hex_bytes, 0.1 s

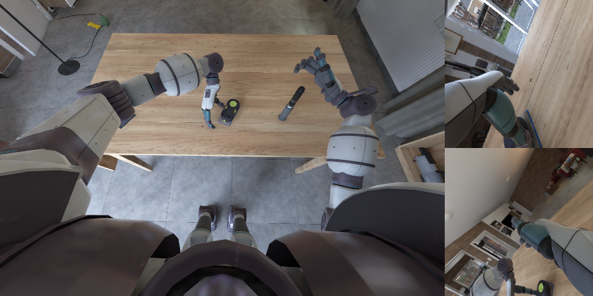R 295 440 472, -100 -2 5, 5 -2 100, 0, tips 83 118 98, 33 100 130, 7 105 137. L -29 699 463, 39 90 -19, 44 0 90, 119, tips 21 14 152, 34 -130 153, 9 -130 154. Base. Camera 1502, 0 93 36, 100 0 0

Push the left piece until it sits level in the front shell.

800800800800800800FFF8008008008008008008008008007FB80781A800800800000800800800800800800800800800800800800
